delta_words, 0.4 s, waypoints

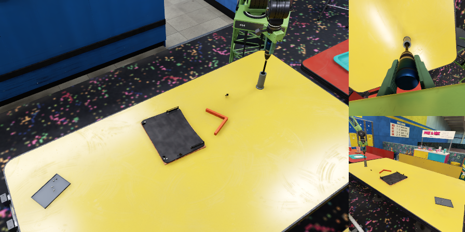R 473 958 1338, 0 100 0, -38 0 92, 36. Base. Camera 1971, -2 73 68, 100 3 0

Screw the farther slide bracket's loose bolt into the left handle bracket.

R right 1 up 71 away 2 close 36 B500500500
